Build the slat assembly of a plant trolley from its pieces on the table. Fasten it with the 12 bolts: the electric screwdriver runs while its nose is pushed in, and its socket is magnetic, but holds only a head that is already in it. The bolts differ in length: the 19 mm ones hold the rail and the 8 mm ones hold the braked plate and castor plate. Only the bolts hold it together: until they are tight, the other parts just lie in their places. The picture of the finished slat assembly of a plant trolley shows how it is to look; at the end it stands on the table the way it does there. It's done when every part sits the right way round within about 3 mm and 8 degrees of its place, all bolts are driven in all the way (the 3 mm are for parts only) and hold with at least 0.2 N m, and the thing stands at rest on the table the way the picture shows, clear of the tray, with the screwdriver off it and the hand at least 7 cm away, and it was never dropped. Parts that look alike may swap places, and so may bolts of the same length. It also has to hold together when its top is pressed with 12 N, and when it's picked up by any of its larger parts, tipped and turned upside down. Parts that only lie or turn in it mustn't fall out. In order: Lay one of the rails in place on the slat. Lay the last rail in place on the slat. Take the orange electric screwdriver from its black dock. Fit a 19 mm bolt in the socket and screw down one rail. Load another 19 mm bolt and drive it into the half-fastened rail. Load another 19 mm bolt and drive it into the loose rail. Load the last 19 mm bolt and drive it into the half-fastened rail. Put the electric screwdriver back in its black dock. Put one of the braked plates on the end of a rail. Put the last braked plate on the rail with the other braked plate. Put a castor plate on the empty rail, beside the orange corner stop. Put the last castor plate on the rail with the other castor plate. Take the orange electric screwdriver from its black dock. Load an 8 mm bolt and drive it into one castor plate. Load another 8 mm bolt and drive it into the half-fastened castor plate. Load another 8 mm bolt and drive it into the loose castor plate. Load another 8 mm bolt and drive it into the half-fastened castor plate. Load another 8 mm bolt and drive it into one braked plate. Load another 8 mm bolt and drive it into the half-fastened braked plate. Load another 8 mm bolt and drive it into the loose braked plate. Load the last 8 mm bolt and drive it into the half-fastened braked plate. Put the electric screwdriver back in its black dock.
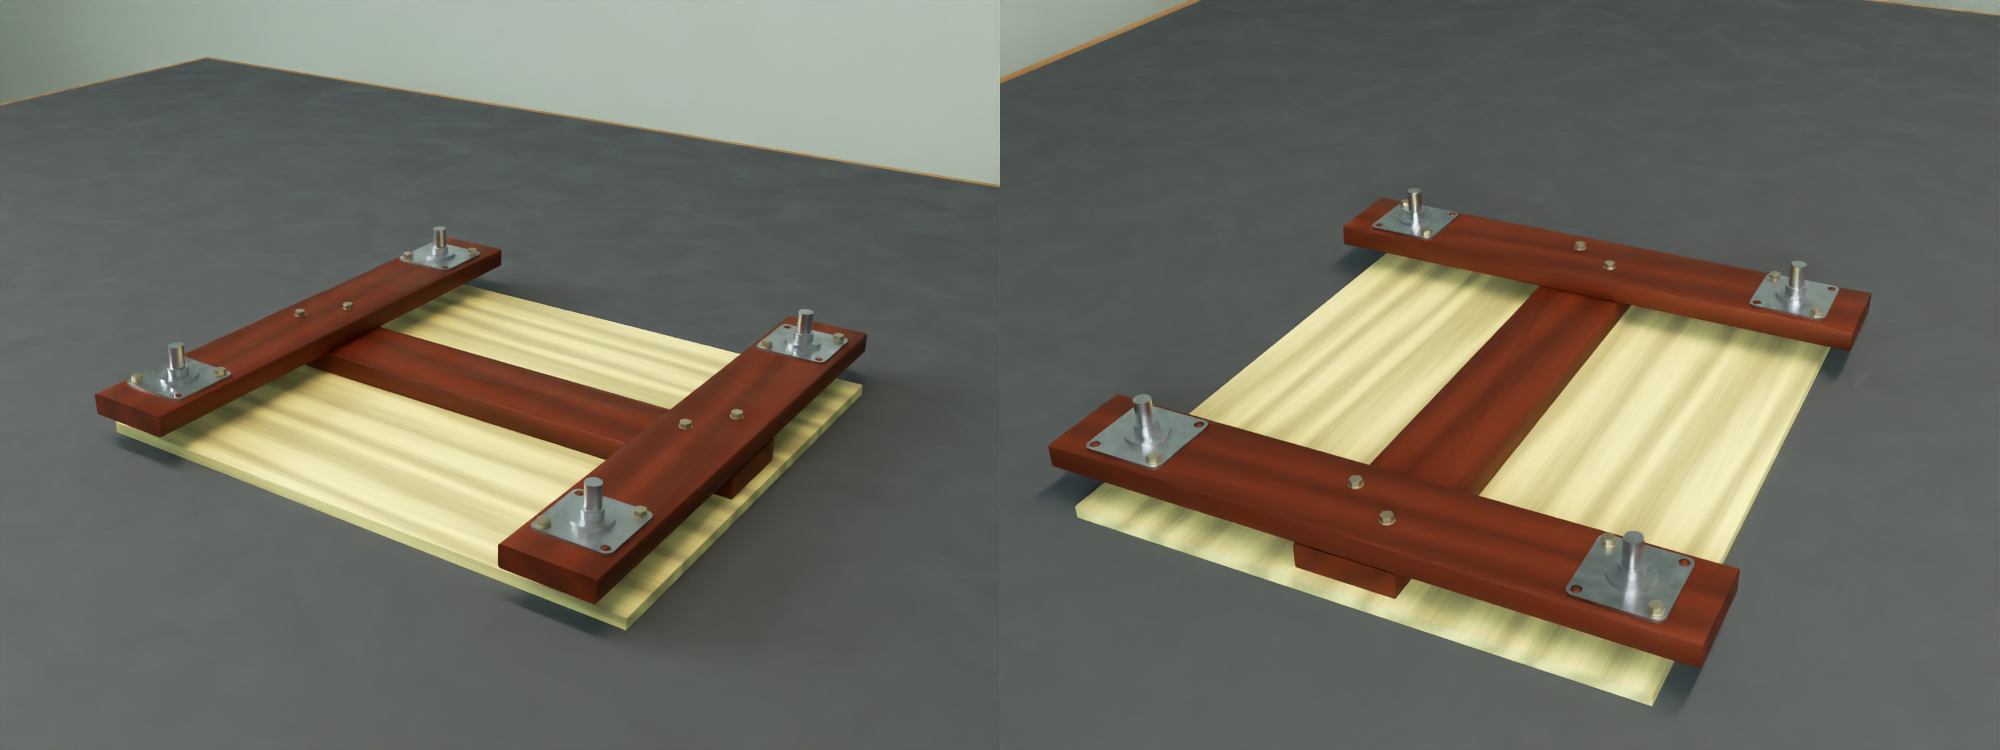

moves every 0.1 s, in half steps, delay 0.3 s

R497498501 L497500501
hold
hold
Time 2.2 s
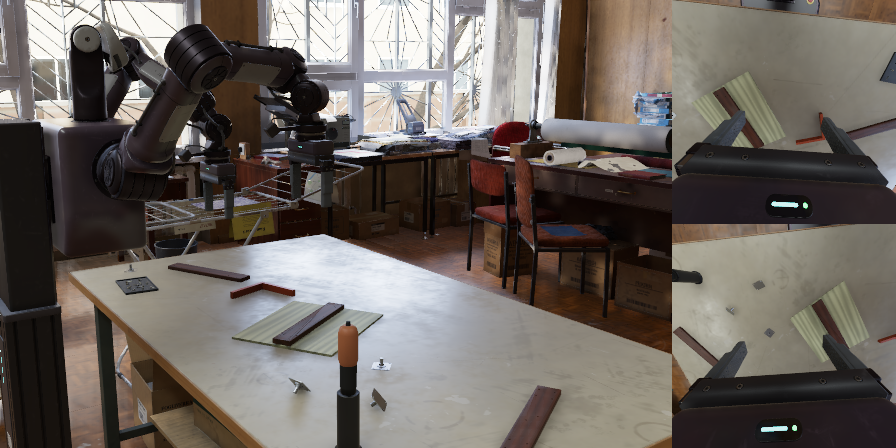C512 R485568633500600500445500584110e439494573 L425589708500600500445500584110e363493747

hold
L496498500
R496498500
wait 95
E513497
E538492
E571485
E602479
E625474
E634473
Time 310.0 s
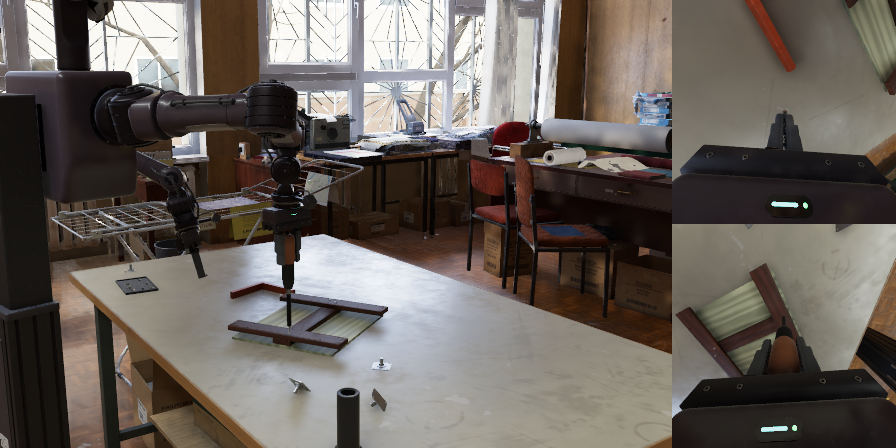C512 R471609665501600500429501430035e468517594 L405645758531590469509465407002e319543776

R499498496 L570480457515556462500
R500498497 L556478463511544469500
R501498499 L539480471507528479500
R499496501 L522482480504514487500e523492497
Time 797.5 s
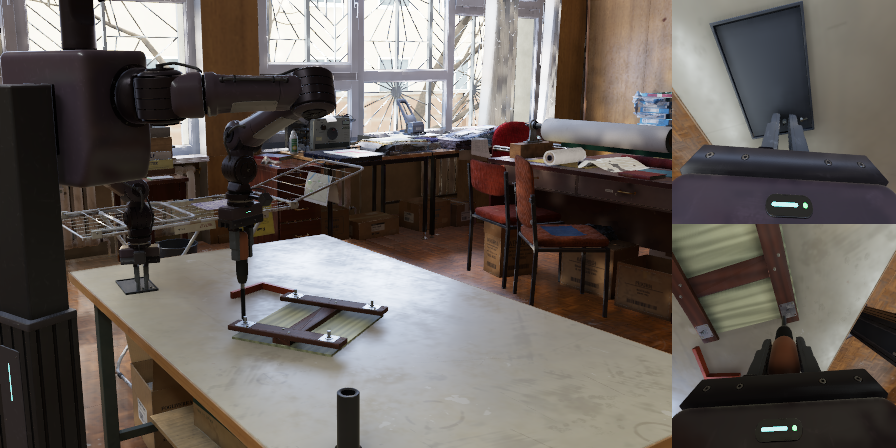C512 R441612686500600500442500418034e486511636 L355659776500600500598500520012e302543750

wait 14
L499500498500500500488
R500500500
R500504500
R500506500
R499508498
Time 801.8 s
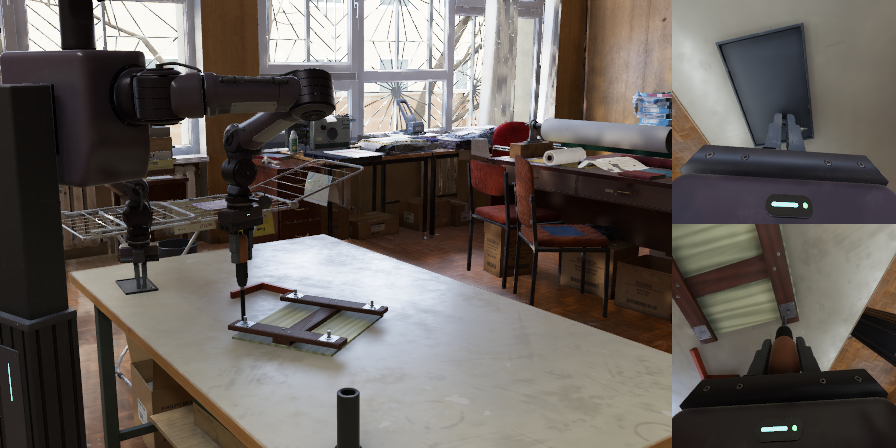C512 R441614686500600499442500418034e486512638 L353659780500600500598500520006e302543751

hold
hold
hold
R500506497
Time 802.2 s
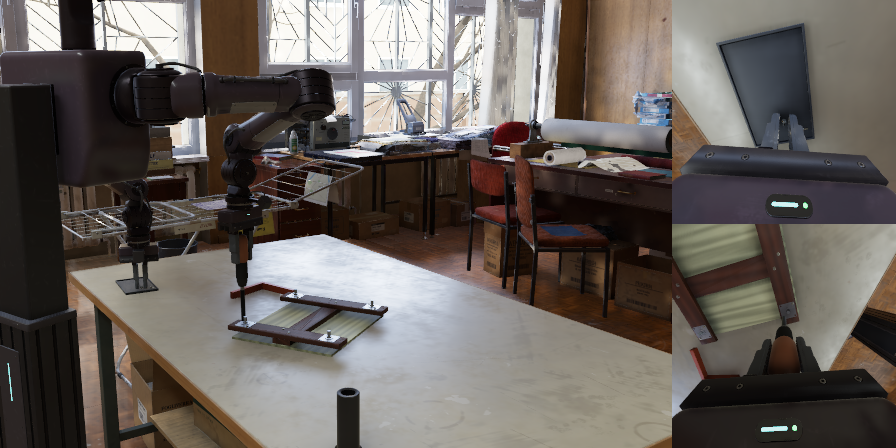C512 R441614686500600499442500418034e486512638 L353659780500600500598500520012e302543751

hold
hold
hold
R499506498
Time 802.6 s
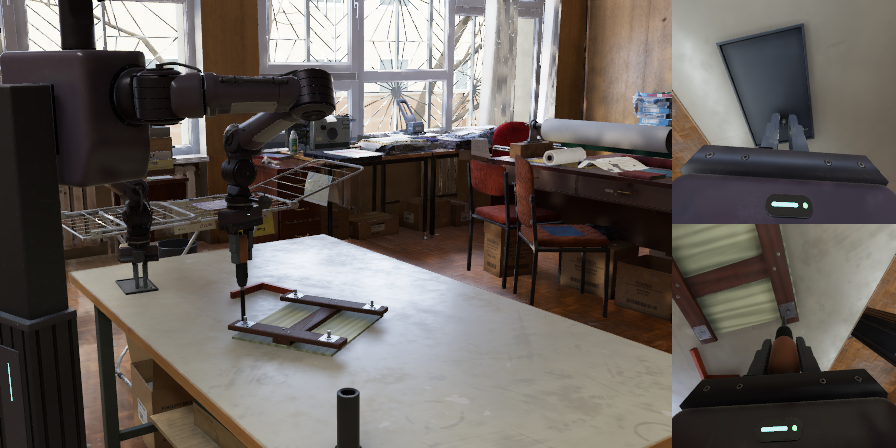C512 R441614686500600499442500418034e485512638 L353659780500600500598500520012e302543751

hold
R500506497
hold
hold
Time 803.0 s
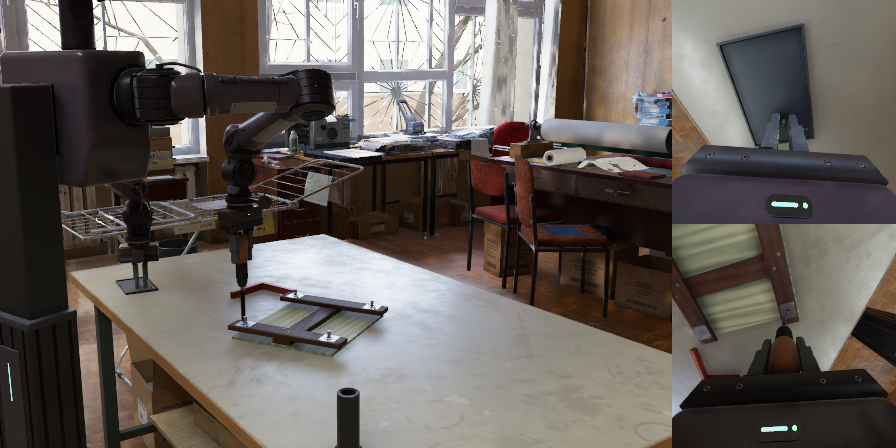C512 R441614686500600500442500418034e485512638 L353659780500600500598500520012e302543751

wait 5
R500508497
hold
hold
hold
R499506498
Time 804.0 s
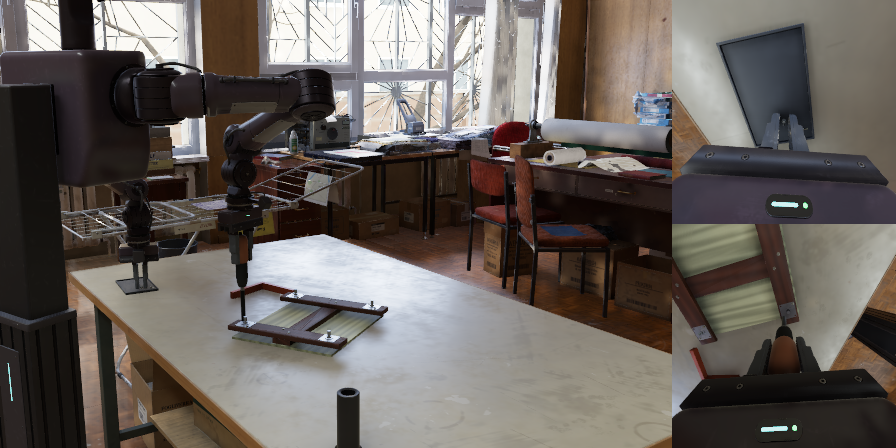C512 R441614686500600500442500418034e486512637 L353659780500600500598500520012e302543751

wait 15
L502498496
R499504498 L503494490500498500500
R499502498502498499500 L502494486500494500500
R499498498503496500500 L501496484501492502500
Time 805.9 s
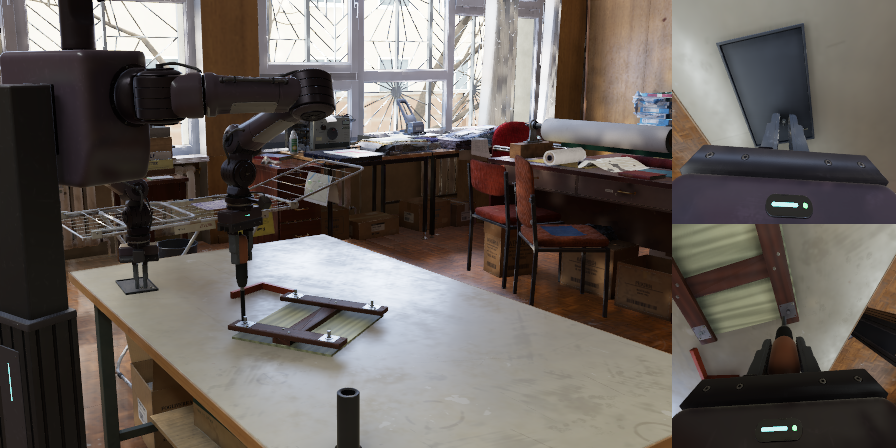C512 R441614686501600499442500418034e485512638 L353659780500600500598500520012e302543751

R499494498503496500500 L502500486
R499492498 L501504492500498500500
R500492500 L500504497
R498486501
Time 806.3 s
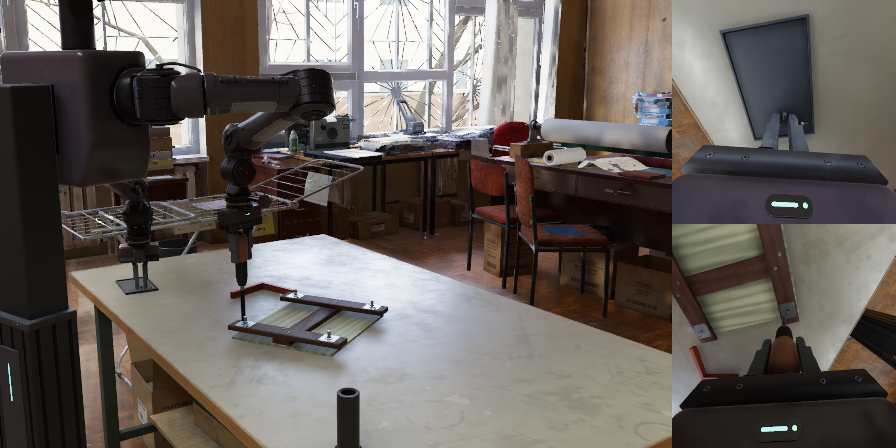C512 R441613686501600500444500417034e485512638 L354658777500600500597500524012e301543750

R498484501502498499500
R498488497 L498500497
R499492496
hold
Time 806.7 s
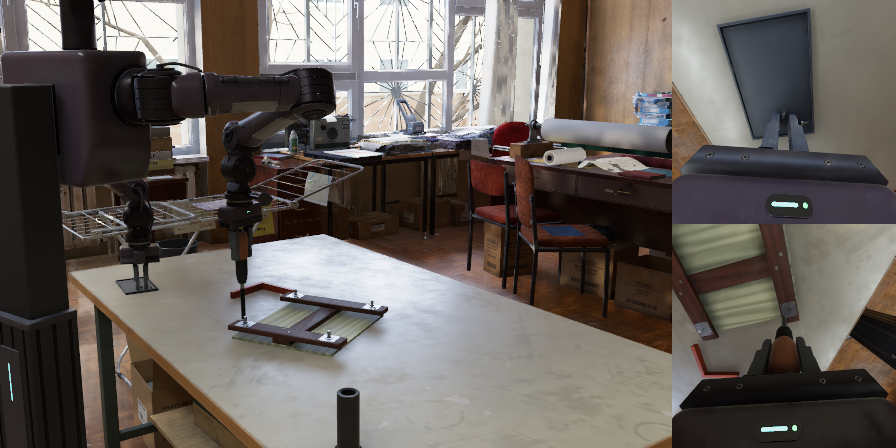C512 R441612686501600500444500417034e486511637 L354659777500600500597500525012e301543750

hold
R499498498
hold
hold
hold
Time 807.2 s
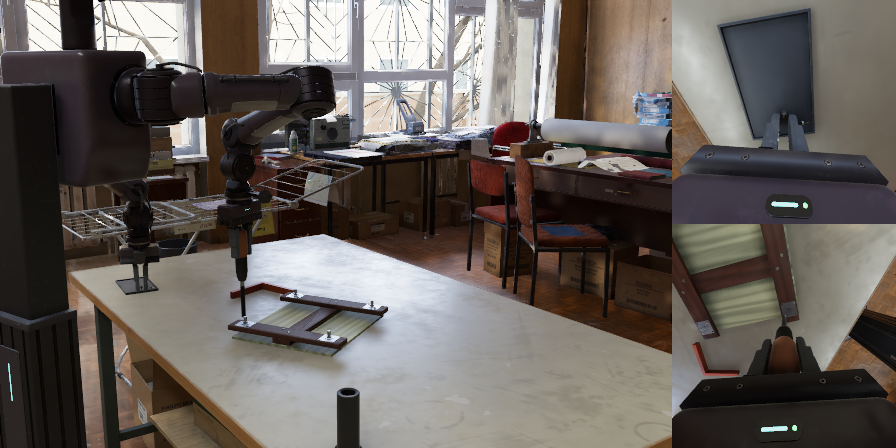C512 R441610686501600500445501416034e486510637 L354659777500600500597500525012e301543750

hold
hold
hold
R499496498501500502500
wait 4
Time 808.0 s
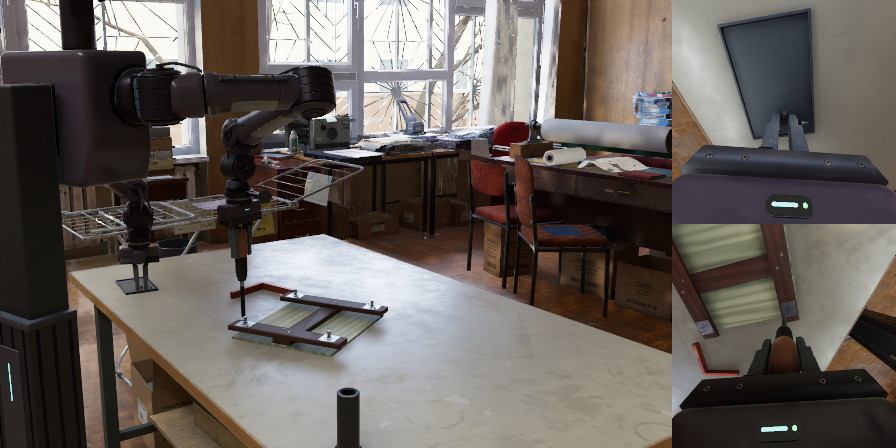C512 R441610686500600501445501416034e486510637 L354659777500600500597500525012e301543750

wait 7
R500496497 L499500498500500500488
R500490497
R500480500
R502472506502500503500
R504470519507500510500
R508474536514502520500
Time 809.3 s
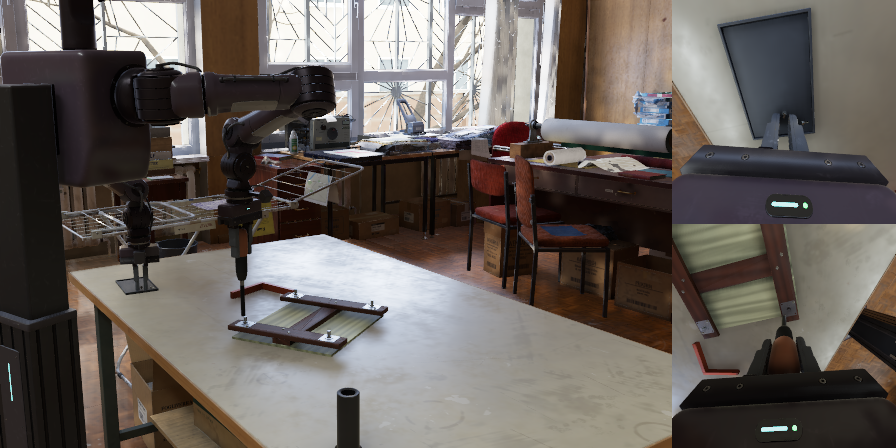C512 R441610686500600501445501416034e486510636 L354659777500600500597500525012e301543750

R511482553519502530500
R517492572525502539500e504514458
R522498583529502541500 Le506502501
R525500587531502544500e501526484 L502500499
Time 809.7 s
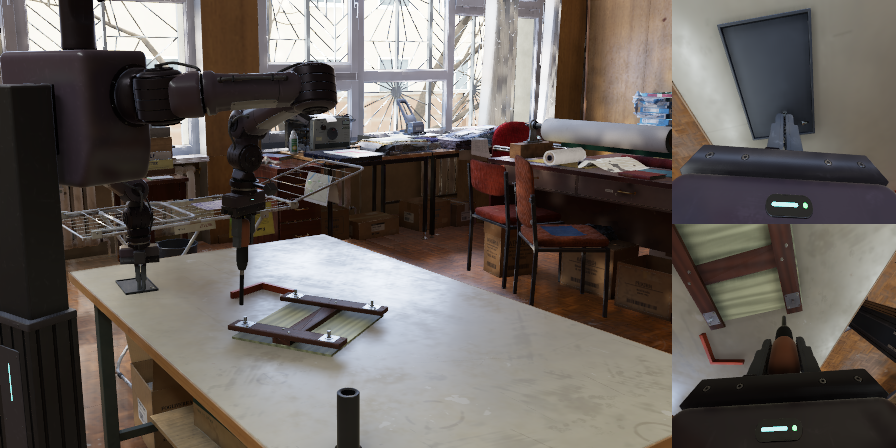C512 R442604691492599506445501417034e487509630 L354659777500600500597500525002e302543750

R524500581530502542500
R521494574528502536500
R512498555521502529500
R507496537514502520500
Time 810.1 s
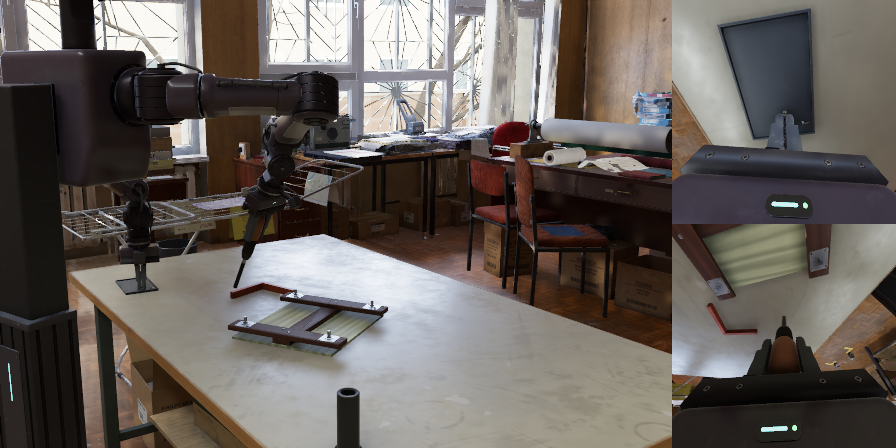C512 R446604709462589526444499417034e488514623 L354659777500600500597500525002e301543750

R501498519508500511500
R499496508
hold
hold
